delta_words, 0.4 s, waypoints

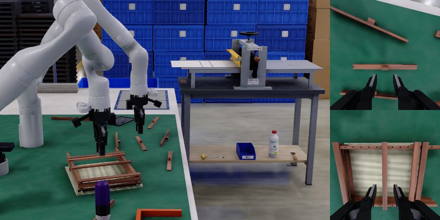R -224 558 1680, 0 100 0, -32 0 95, 38. L -107 594 2064, 0 100 0, 23 0 -97, 36. Camera 669, 0 24 97, 100 0 0

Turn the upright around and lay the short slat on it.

R right 2 down 60 tipaway 0 L right 5 down 42 away 1
